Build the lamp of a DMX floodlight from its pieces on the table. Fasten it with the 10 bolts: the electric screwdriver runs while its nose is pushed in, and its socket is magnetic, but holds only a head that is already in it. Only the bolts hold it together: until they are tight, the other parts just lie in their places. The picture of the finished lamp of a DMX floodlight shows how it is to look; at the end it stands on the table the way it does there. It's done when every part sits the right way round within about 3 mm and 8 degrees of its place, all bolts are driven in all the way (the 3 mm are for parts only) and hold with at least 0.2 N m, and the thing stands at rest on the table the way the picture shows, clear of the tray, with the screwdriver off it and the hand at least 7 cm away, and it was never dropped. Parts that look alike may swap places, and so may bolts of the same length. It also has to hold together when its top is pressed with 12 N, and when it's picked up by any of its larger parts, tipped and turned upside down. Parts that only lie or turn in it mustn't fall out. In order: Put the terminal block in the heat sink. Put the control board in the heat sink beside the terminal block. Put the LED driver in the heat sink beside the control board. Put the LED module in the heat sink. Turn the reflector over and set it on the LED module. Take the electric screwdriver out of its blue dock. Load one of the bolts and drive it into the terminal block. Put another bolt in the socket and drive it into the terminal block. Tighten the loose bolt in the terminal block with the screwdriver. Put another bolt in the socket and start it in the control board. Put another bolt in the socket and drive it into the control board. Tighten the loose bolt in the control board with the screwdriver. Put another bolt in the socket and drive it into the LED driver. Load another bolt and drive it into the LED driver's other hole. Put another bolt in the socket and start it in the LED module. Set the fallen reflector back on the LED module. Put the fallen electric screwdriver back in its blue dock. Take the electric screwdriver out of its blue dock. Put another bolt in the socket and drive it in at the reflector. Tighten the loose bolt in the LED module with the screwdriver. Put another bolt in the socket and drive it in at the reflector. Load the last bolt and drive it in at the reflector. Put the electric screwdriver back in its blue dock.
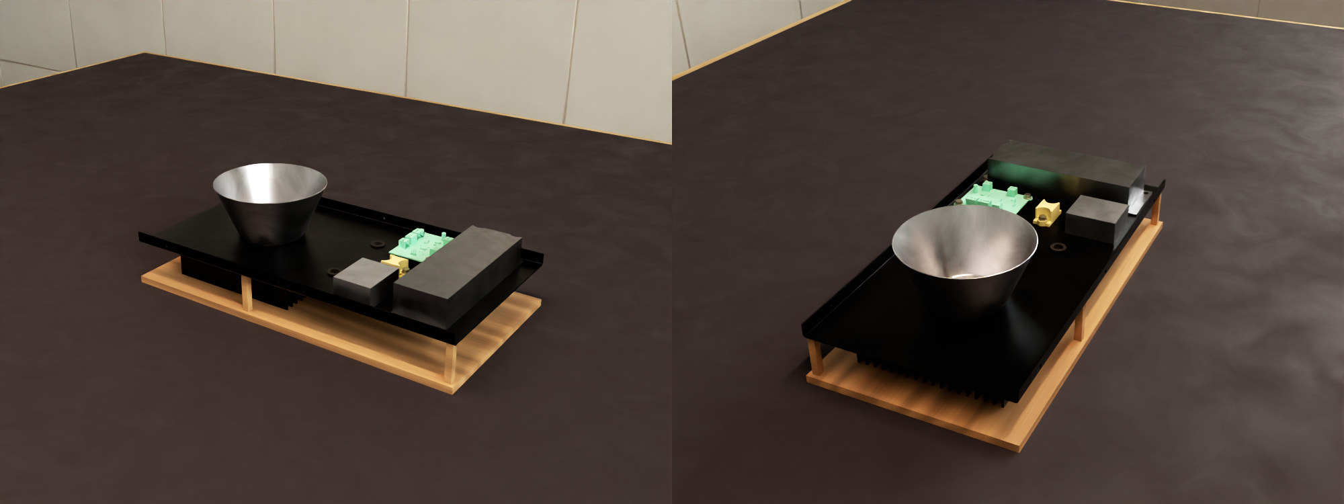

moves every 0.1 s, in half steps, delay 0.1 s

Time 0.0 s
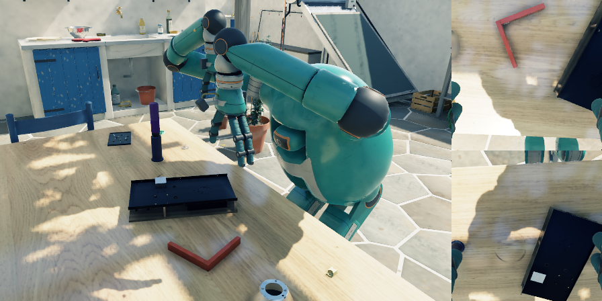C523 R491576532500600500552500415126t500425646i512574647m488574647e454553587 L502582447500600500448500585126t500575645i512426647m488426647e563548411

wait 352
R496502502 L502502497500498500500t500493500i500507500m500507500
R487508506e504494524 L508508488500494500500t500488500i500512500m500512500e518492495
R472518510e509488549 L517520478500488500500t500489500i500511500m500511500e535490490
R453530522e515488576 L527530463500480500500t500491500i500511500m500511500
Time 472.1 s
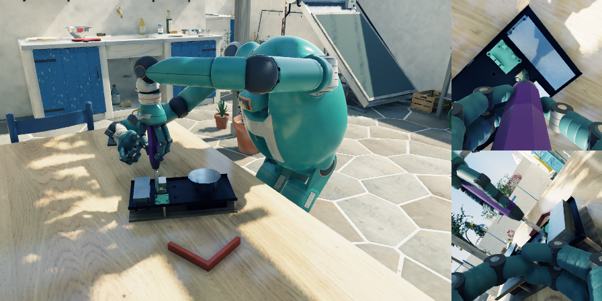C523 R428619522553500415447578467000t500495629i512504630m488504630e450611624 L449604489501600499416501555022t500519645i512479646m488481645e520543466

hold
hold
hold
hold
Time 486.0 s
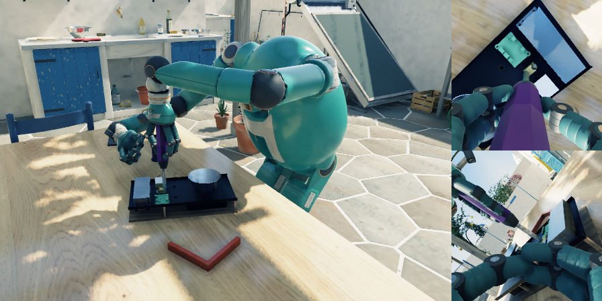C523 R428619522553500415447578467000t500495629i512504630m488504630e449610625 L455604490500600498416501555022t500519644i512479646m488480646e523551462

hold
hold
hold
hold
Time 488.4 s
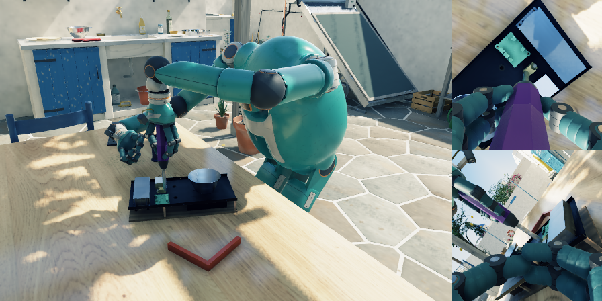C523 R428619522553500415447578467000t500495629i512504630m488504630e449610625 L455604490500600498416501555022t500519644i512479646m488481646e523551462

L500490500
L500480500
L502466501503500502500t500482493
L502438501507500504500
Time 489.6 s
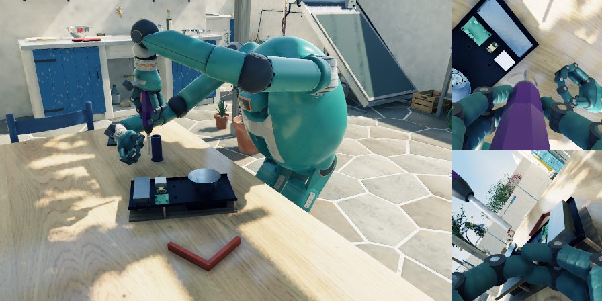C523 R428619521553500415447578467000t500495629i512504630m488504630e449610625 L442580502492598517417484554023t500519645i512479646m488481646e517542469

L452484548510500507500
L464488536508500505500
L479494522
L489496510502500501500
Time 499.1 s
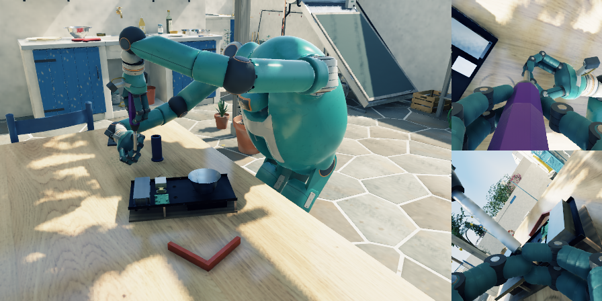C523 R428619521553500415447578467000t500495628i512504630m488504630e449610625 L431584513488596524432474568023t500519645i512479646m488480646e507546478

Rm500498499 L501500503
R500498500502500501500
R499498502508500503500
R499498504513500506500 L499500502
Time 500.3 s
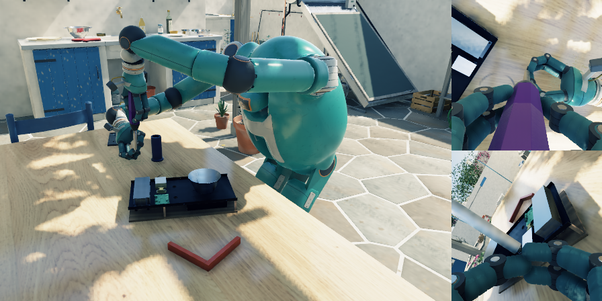C523 R428619522551526418439578487000t500495629i512504630m488504630e443602631 L431583513488596524432475568023t500519645i512479646m488481646e507545479

L507478500
R502502501 L508482505
Rt500502499 L507490504
R500500500
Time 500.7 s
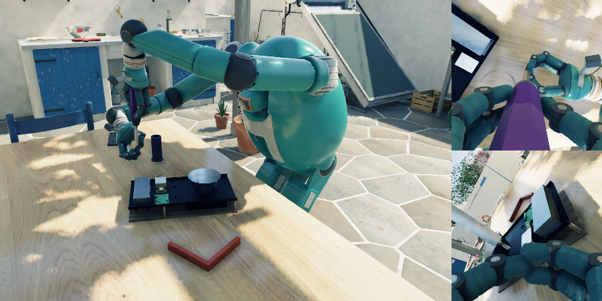C523 R428620523551526418439578487000t500496628i512503629m488504630e443602631 L432580513488596524432474568023t500519645i512479646m488481646e508544478

hold
hold
hold
hold
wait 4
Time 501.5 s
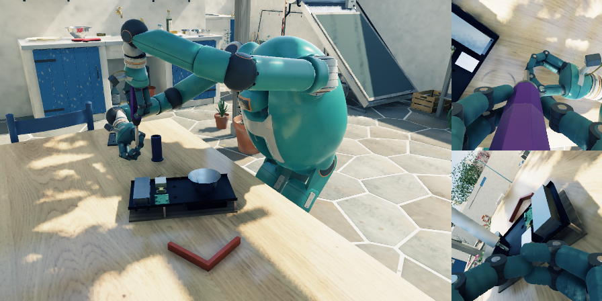C523 R428620523551526418439578487000t500496628i512503629m488504630e443602631 L432580514488596524432474568023t500519645i512479646m488481646e508543478

hold
hold
hold
hold
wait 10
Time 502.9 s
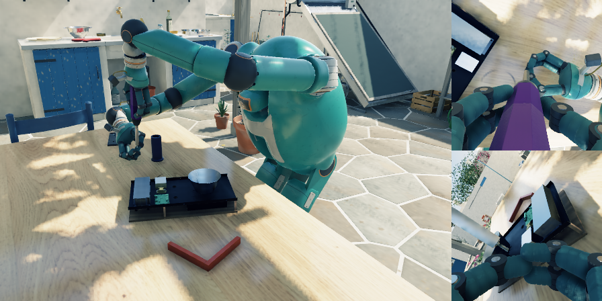C523 R428620523551526418439578487000t500496628i512503629m488504630e443602631 L432580514488596524432474568023t500519645i512479646m488481646e508543478

hold
hold
hold
hold
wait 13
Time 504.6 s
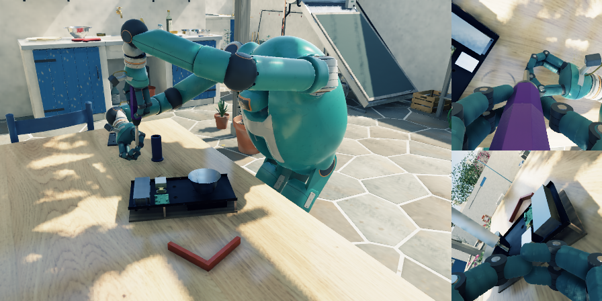C523 R428620523551526418439578487000t500496628i512503629m488504630e443602631 L432580514488596524432474568023t500519645i512479646m488481646e508543478

hold
hold
hold
hold
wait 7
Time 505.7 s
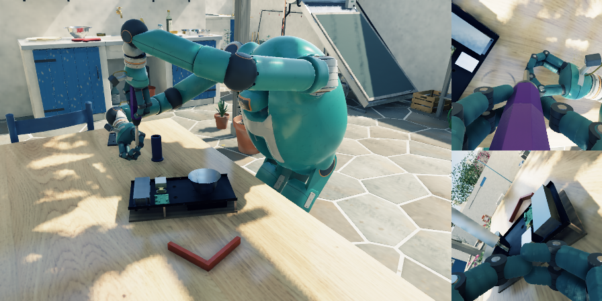C523 R428620523551526418439578487000t500496628i512503629m488504630e443602631 L432580514488596524432474568023t500519645i512479646m488481646e508543478

R497498508 L505500492498500499500
R490494520 L510504480495500497500
R477490540504500501500t500500499i500501500m500500499 L520512458489500495500
R465486561512500500500t500495500i500505500m500504500 L532520437483500494500
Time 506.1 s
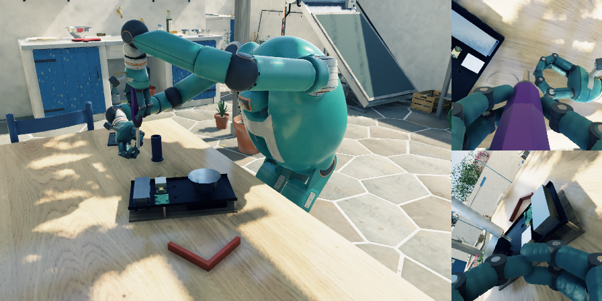C523 R426619525551526418439578487000t500496628i512503629m488504630e443602632 L434581511489597521431477569023t500519645i512479646m488481646e509543477

R458492580524504504500t500491501i500509501m500508501 L542526420479500491500
R453502591536504507500t500491502i500509501m500508501 L548528412478500490500
R453506594544506510500t500494501e478432552 L547532414479500489500
R452504595547508509500m500503500 L544536419480500490500
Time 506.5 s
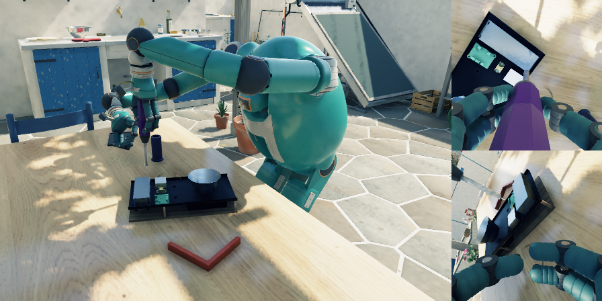C523 R418618540548541422436577501005t500488629i512510630m488510630e440594642 L442586496495599508430490571023t500519645i512479646m488481646e515544470

R454506596547508509500 L530536443486500493500
R455508598547508509500 L516538472
R455510598547510512500 L504530493497500498500
R457514596546512513500 L501524498
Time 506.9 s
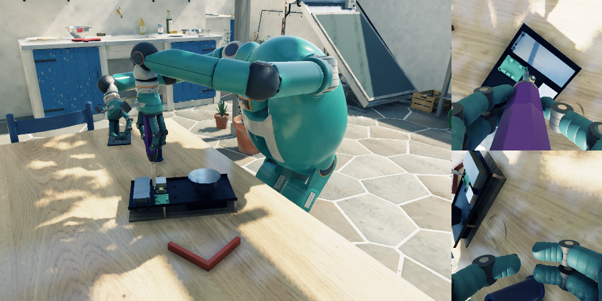C523 R406621564538571441432565534010t500486629i512513631m488513631e436581651 L449595483500600498430501572023t500519645i512479646m488481646e520546465

R456518593545512515500 L501514503
R454522592543514514500
R454526592542514516500 L500498500
R454530592544514517500e498470511 L500498500
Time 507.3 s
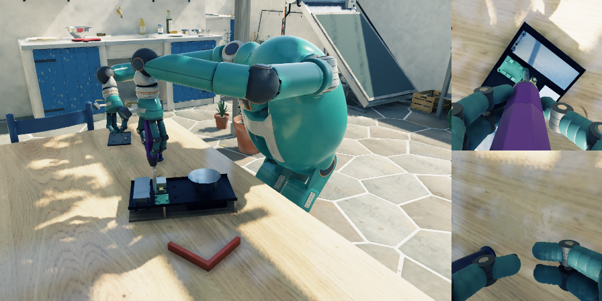C523 R396626584525590464431542559010t500486629i512513631m488513631e436572656 L449598483501600498430502571023t500519645i512479646m488481646e520548465

R456534589543516518500
R458536587542516520500
R462538580540514519500
R465540572536514519500
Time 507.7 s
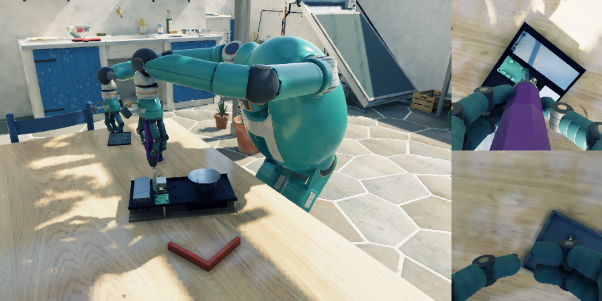C523 R386633604509599492435512575010t500486629i512513631m488513631e436568659 L449598483501600498430502571023t500519645i512479646m488481646e520548465

R474538550525510514500
R487534527512506508500
R496520509505502503500
R501508503
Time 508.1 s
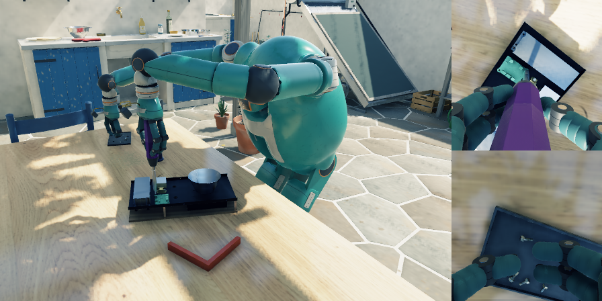C523 R381641614501600507439495579010t500486629i512513631m488513631e436569658 L449598483501600498430502571023t500519645i512479646m488481646e520548465

hold
hold
hold
hold
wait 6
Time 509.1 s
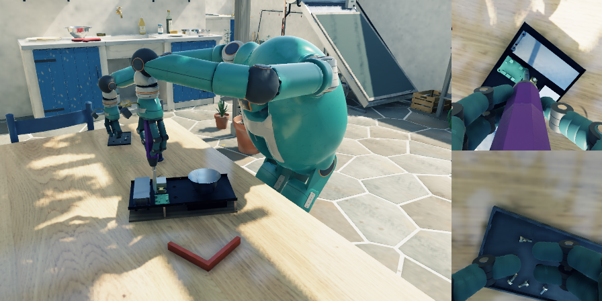C523 R381641614500600508439494579010t500486629i512513631m488513631e436569658 L449598483501600498430502571023t500519645i512479646m488481646e520548465

hold
hold
hold
hold
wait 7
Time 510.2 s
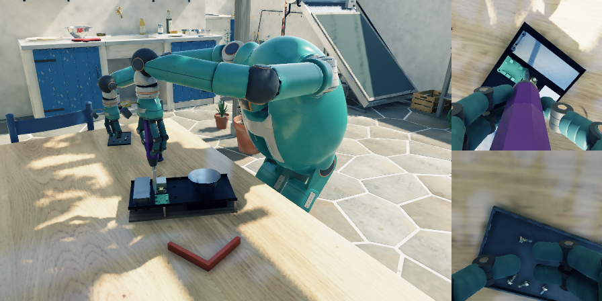C523 R381641614500600508439494579010t500486629i512513631m488513631e436569658 L449598483501600498430502571023t500519645i512479646m488481646e520548465

hold
hold
hold
hold
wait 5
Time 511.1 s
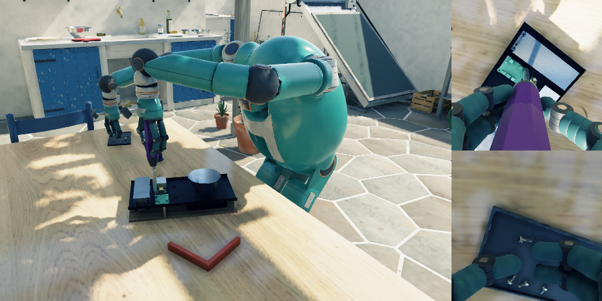C523 R381641614500600508439494579010t500486629i512513631m488513631e436569658 L449598483501600498430502571023t500519645i512479646m488481646e520548465

hold
hold
hold
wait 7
R498504499 L500498500
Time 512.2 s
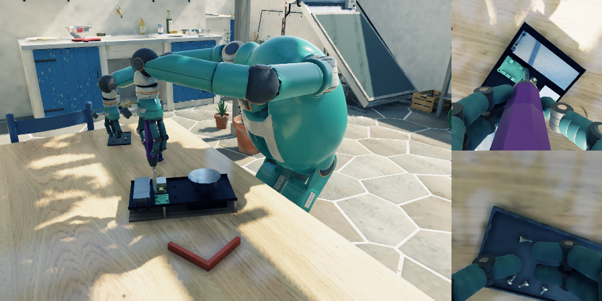C523 R381641614500600508439494579010t500486629i512513631m488513631e436569658 L449598483501600498430502571023t500519645i512479646m488481646e520548465

R497514498 L500500500
R495524497500498500500 L500502500
R495526497 L500504500
R498520499
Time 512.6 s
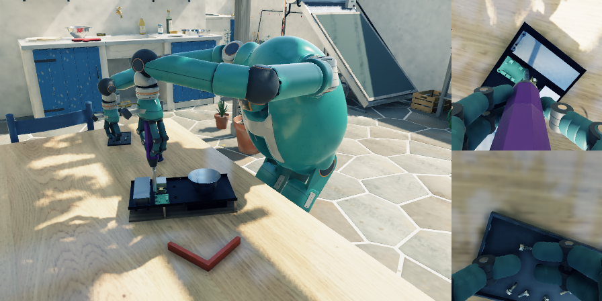C523 R380645613501600508439494579010t500486629i512513631m488513631e436571657 L449599483501600498430502571023t500519645i512479646m488481646e520548465

L502502501
Rt500506500i500495500m500495500 L502504501
R500502500 L500504500
Ri500495500m500495500 L498502499
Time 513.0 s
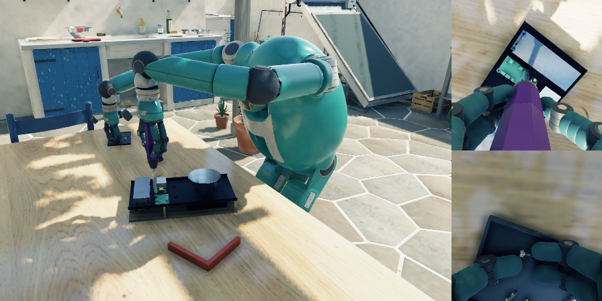C523 R380646613500600508439494579005t500489629i512511631m488511631e436572656 L449600483501600498430502571023t500519645i512479646m488481646e520549465

Rt500503500i500495500m500495500
Rt500503500i500495500m500495500
Rt500498500i500501500m500500499
R500500500t500500499i500500499m500500499
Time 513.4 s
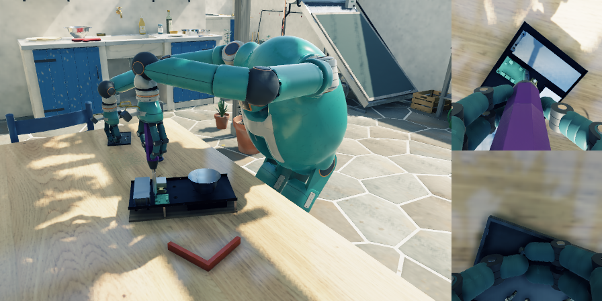C523 R380646613500600508439494579000t500493629i512506630m488506631e436572656 L449600483501600498430502571023t500519645i512479646m488481646e520549465

R500494500t500503499i500498499m500497499
R500488500t500504499m500496499
R500484500i500497499m500497499
R500486500
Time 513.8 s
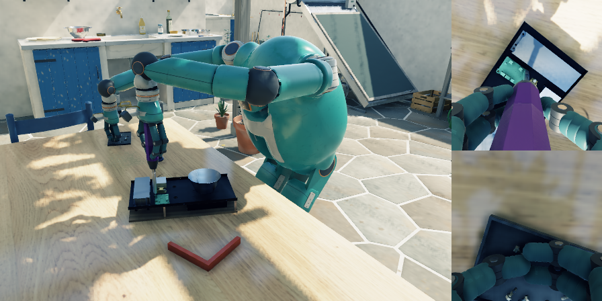C523 R380645613500600508439494579000t500494628i512505630m488504630e436572656 L449600483501600498430502571023t500519645i512479646m488481646e520549465

hold
Ri500498500
hold
hold
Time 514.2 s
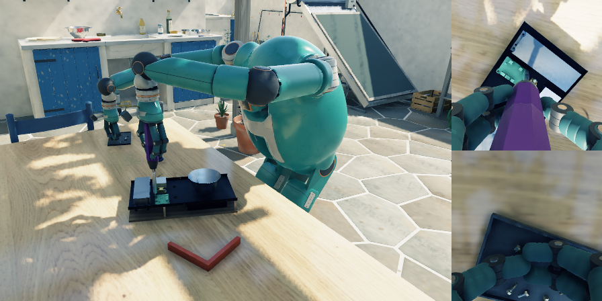C523 R380644613500600508439494579000t500495628i512504630m488504630e436571657 L449600483501600498430502571023t500519645i512479646m488481646e520549465

hold
Rt500502499i500498499m500498499
hold
hold
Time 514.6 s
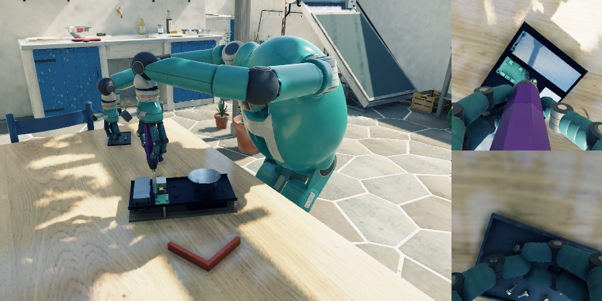C523 R380644613500600508439494579000t500494629i512504630m488504630e436571657 L449600483501600498430502571023t500519645i512479646m488481646e520549465

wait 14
L500500500
L500502500
L500504500
L500504500
